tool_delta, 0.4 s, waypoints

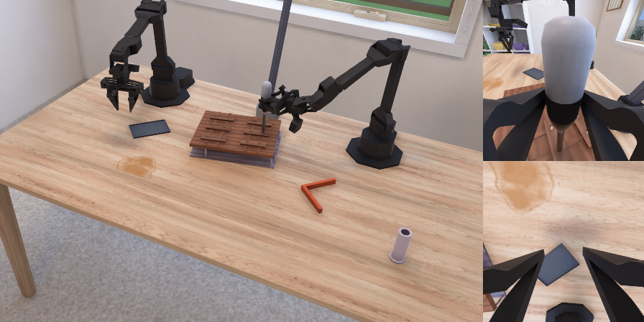R -389 929 1577, 0 100 0, -97 0 24, 48. L 120 877 1583, -78 27 57, 59 0 81, 36. Camera 1085, 2 59 81, 100 -4 0

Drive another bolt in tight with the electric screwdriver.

R500500500500500500499 L500502500499500500490
